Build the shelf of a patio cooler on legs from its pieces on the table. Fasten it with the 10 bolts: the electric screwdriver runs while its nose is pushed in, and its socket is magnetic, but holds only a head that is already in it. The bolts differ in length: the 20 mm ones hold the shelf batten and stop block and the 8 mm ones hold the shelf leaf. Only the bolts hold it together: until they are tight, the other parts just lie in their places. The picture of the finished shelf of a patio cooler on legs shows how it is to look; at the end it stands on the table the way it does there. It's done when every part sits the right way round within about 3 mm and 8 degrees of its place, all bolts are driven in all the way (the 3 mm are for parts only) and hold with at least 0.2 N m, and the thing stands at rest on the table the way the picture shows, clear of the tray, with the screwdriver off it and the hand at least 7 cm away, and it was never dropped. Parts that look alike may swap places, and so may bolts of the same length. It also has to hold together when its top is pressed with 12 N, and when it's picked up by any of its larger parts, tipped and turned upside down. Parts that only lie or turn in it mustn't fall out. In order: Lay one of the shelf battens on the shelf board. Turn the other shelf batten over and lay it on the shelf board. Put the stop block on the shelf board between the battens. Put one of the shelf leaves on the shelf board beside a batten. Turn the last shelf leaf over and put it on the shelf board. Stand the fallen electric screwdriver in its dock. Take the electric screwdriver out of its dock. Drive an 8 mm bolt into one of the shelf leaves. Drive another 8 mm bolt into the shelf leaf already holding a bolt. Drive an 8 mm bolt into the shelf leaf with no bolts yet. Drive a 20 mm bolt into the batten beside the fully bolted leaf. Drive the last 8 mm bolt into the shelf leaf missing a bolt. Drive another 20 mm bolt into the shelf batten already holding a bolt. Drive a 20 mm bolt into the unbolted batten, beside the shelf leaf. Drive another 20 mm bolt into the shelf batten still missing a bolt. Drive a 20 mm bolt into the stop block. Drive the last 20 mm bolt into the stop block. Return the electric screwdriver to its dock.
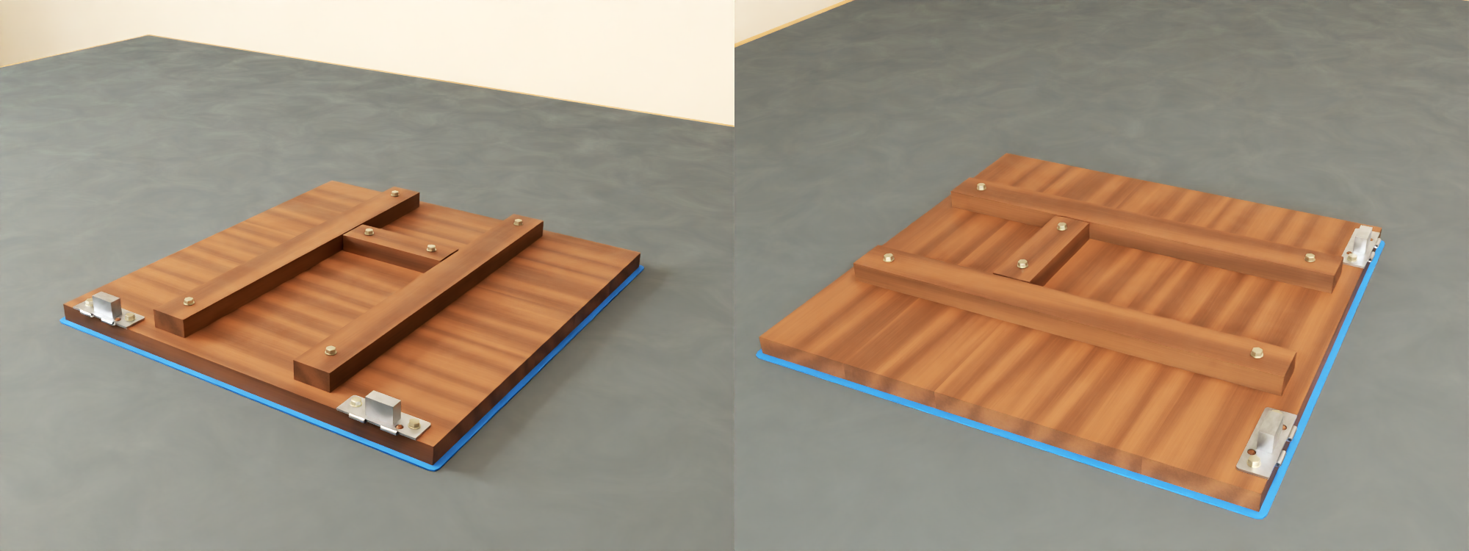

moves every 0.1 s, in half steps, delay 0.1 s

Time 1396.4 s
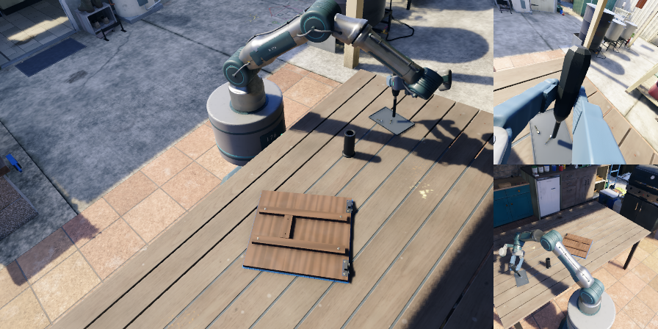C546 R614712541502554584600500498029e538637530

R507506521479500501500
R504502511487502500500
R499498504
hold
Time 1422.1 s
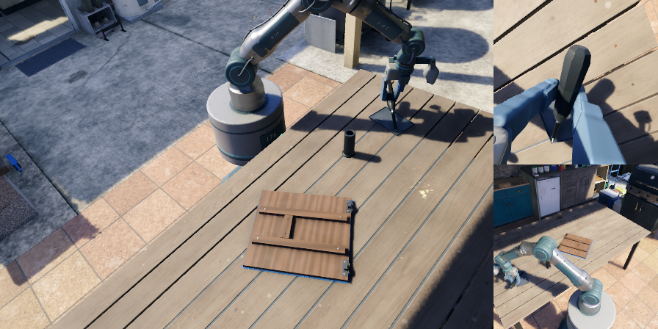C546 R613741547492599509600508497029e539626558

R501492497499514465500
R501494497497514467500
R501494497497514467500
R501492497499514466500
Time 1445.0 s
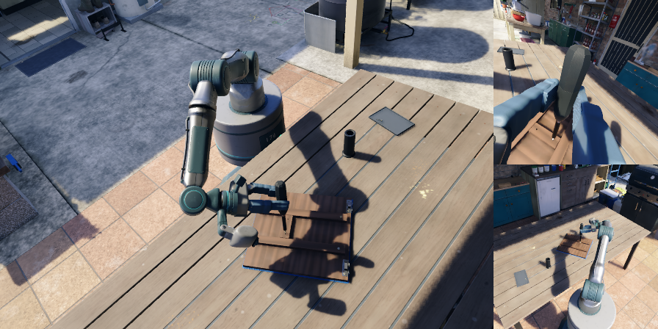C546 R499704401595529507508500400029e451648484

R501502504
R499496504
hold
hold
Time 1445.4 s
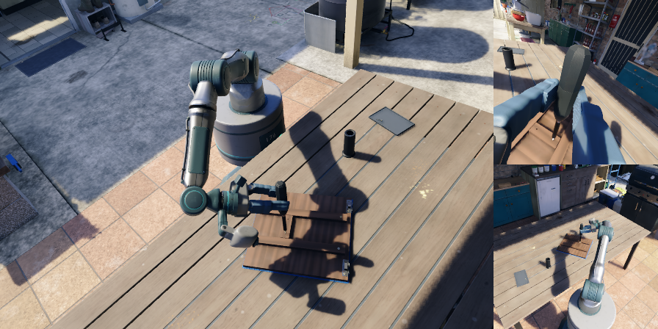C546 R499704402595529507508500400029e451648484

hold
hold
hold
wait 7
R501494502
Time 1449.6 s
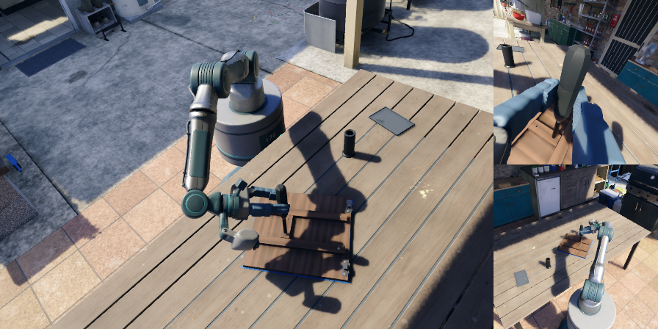C546 R499708401595529507508499400029e451649483

R501506504
R501506502
hold
R501504504
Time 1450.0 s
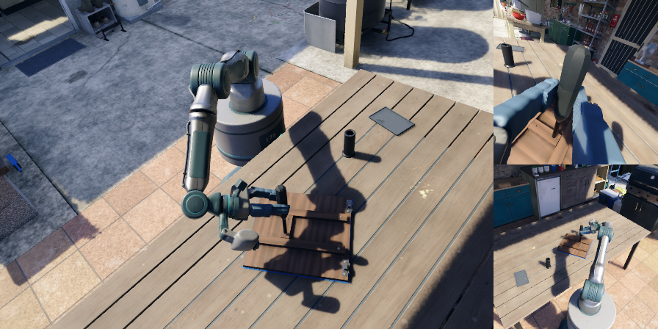C546 R499708401595529507508499400029e451650483

R501504504
hold
R501504504
R501506504
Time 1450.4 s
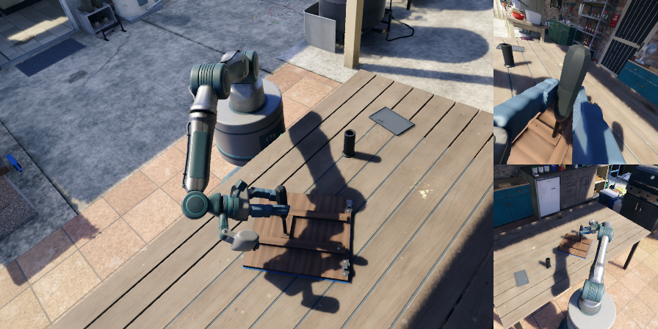C546 R499709401595529507508500400029e451650483

hold
hold
hold
hold
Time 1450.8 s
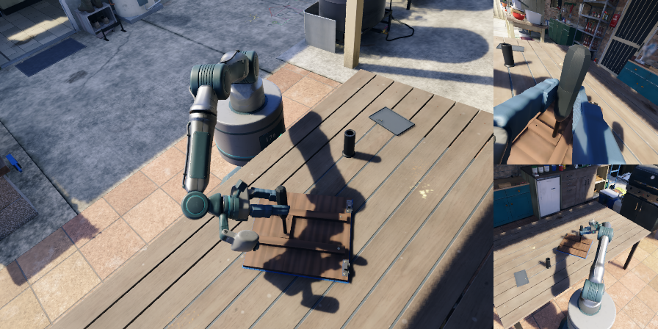C546 R499709401595529507508500400029e451650483

R501504504
R501506504
hold
hold
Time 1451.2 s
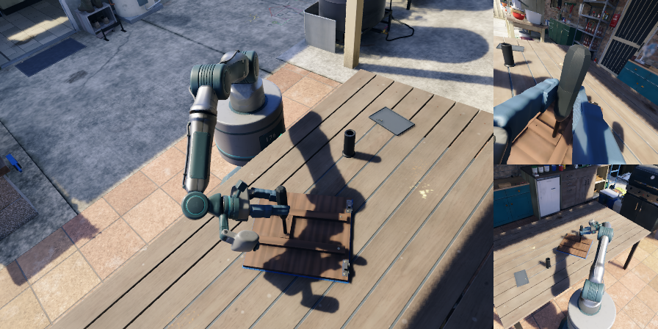C546 R499709401595529507508500400029e451650482

hold
hold
hold
R501506504
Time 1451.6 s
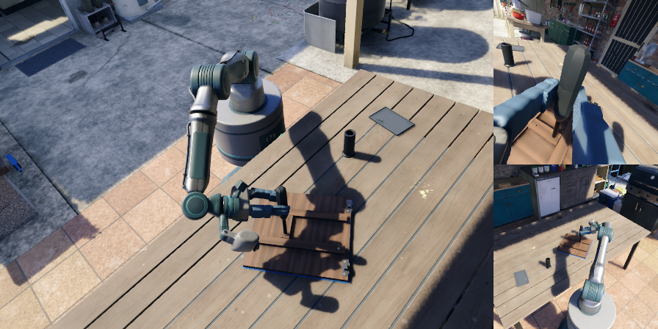C546 R499709401595529507508500400029e451650482

hold
hold
hold
hold
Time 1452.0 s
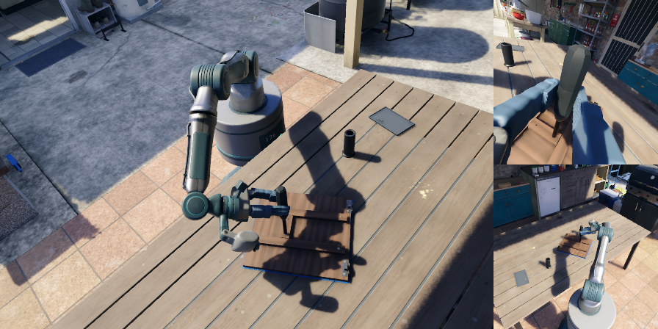C546 R499709401595529507508500400029e451651482

hold
R501506504
hold
hold
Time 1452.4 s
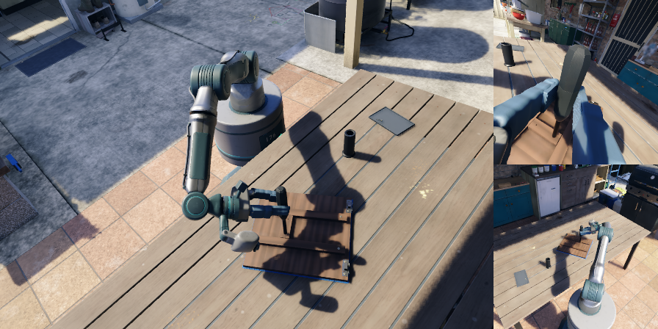C546 R499710401595529507508500400029e451651482

hold
hold
hold
R501506504
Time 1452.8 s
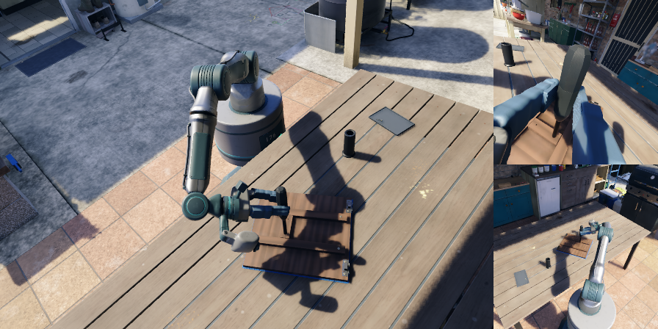C546 R499710401595529507508500400029e451651482

hold
hold
hold
hold
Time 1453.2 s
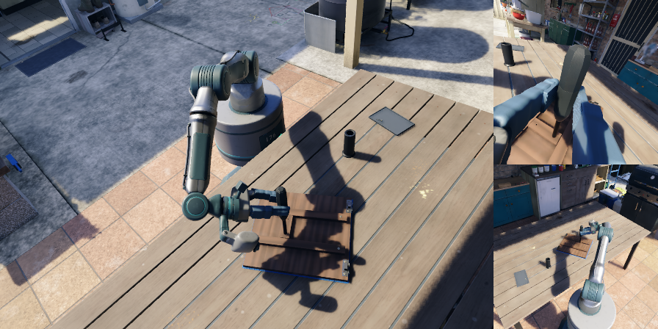C546 R499710401595529507508500400029e451651482

hold
R501506504
hold
hold
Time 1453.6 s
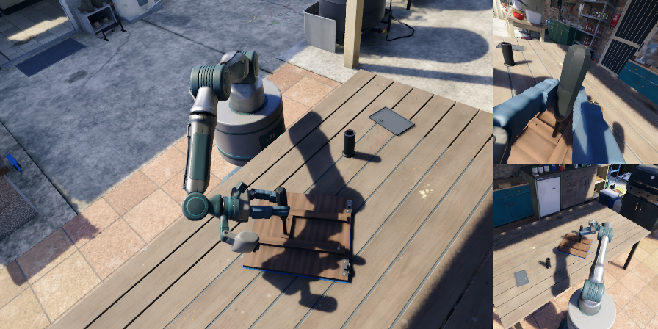C546 R499710401595529507508500400029e451651482

hold
hold
R501506504
hold
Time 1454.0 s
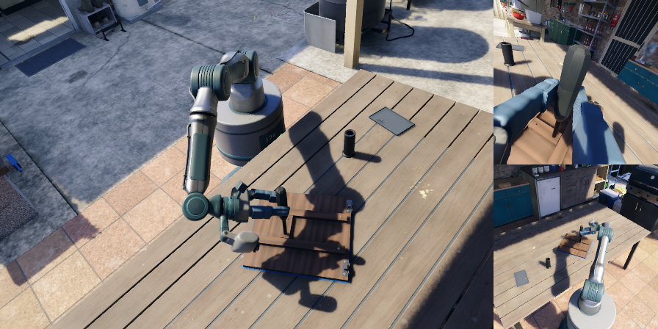C546 R498710401595529508508499400029e451651482

hold
hold
hold
hold
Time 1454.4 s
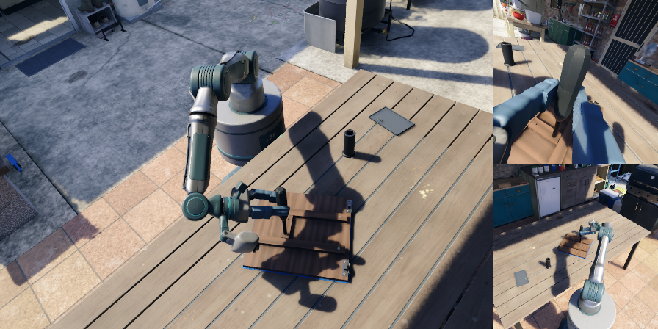C546 R498710401595529507508500400029e451651482

hold
hold
hold
hold
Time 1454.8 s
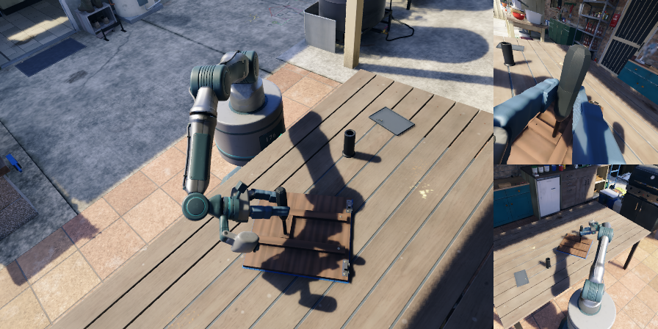C546 R498710401595529507508500400029e451651482

hold
hold
hold
hold
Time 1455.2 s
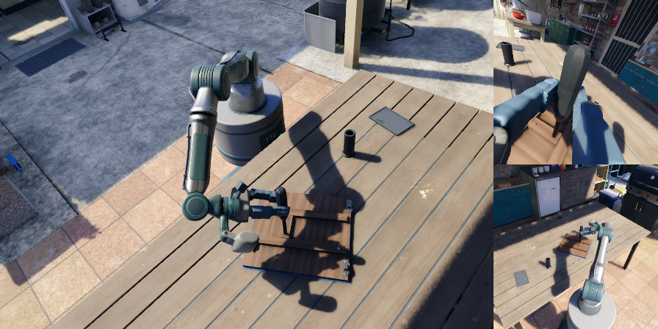C546 R498710401595529507508500400029e451651482

hold
hold
hold
hold
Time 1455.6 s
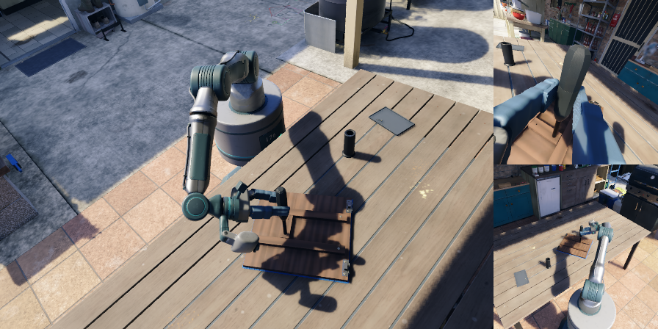C546 R498710401595529507508500400029e451651482

hold
hold
hold
hold
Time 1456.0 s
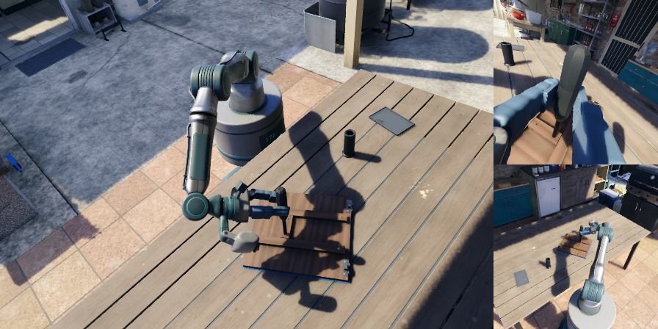C546 R498710401595529507508500400029e451651482

hold
hold
hold
hold
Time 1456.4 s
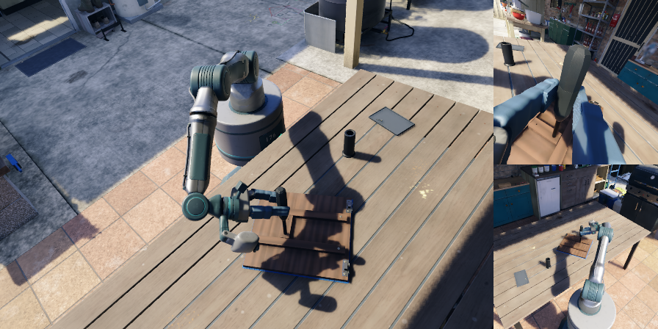C546 R498710401595529507508500400029e451651482

hold
hold
hold
hold
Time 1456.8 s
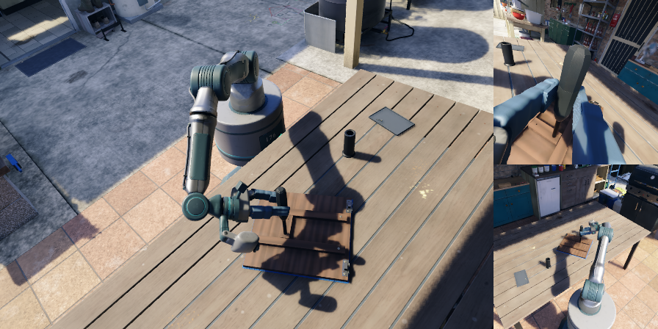C546 R498710401595529507508500400029e451651482

hold
hold
hold
hold
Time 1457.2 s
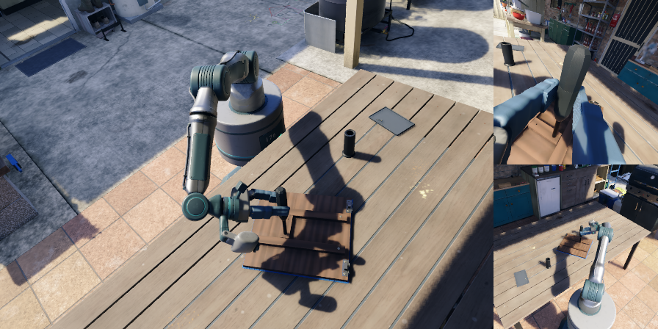C546 R498710401595529507508500400029e451651482

hold
hold
hold
hold
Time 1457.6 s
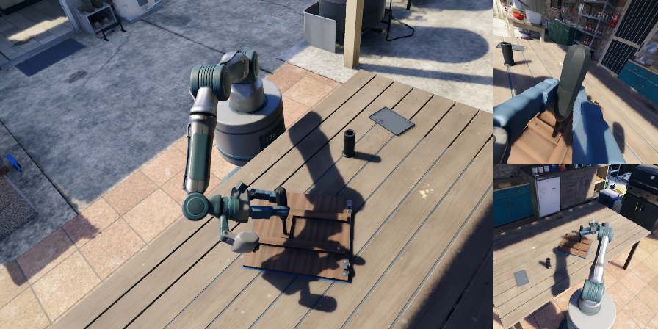C546 R498710401595529507508500400029e451651482

hold
hold
hold
hold
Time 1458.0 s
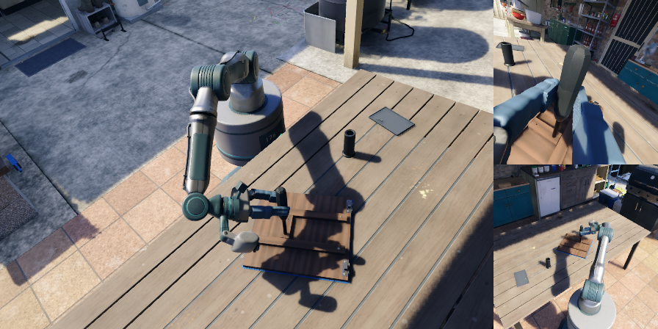C546 R498710401595529507508500400029e451651482

hold
hold
hold
hold
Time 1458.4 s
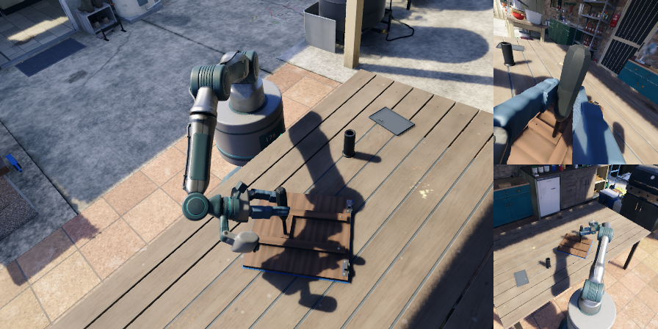C546 R498710401595529507508500400029e451651482

hold
hold
hold
hold
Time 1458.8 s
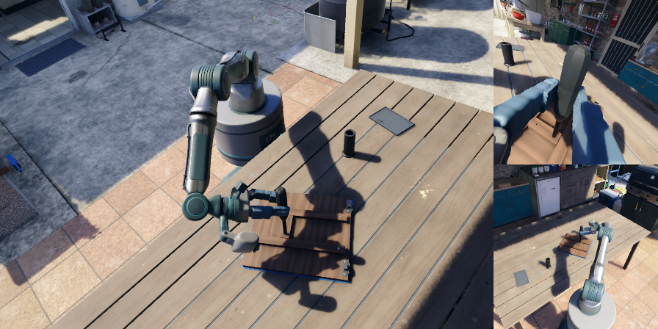C546 R498710401595529507508500400029e451651482

hold
hold
hold
hold
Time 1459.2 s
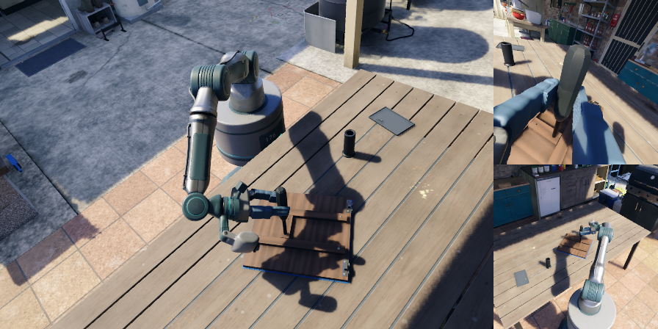C546 R498710401595529507508500400029e451651482

hold
hold
R504490505
R504470505
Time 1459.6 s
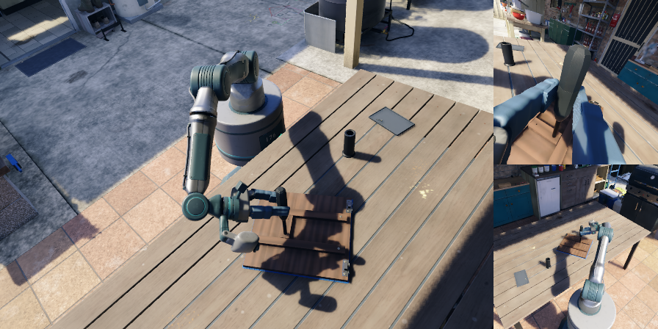C546 R498710401595529507508500400029e451651482

R520456510
R539450516501500496500
R567460522500498494500
R587470525498496494500
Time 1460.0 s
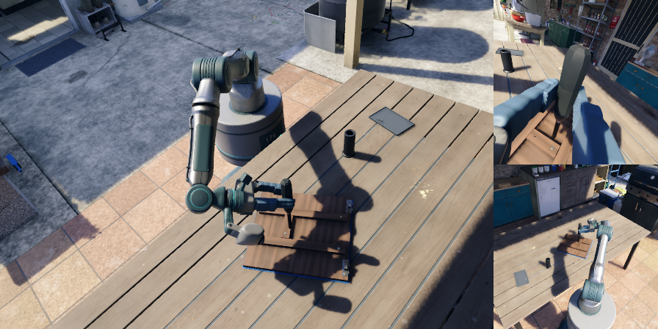C546 R504703403596528507508500400029e453646485

R601474531496496495500
R605476534494498494500
R603476537496498493500
R602478539498498494500
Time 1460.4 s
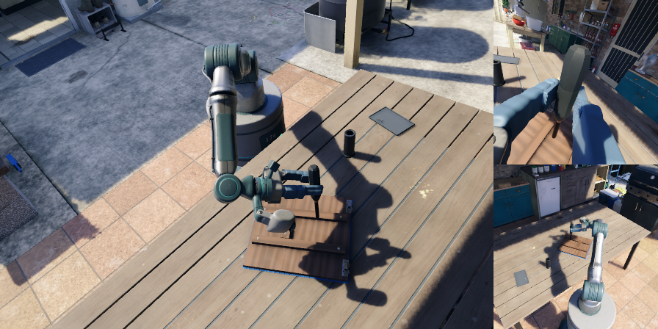C546 R525698409597524509510496401029e463639488

R601480544498498494500
R600480551498498494500
R596482554499498496500
R594484553499498496500
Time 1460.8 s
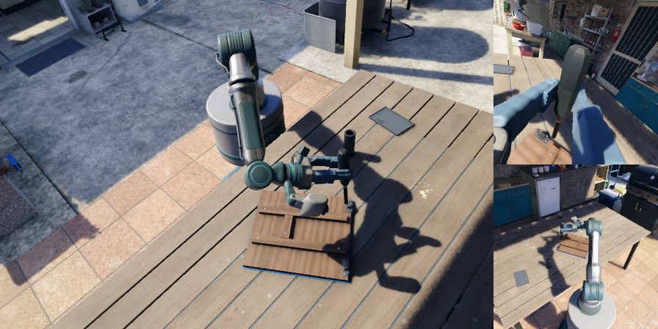C546 R547695418597520509511495401029e473633493

R591486556499498496500
R590488560499498496500
R586488566499498498500
R581490572501498497500
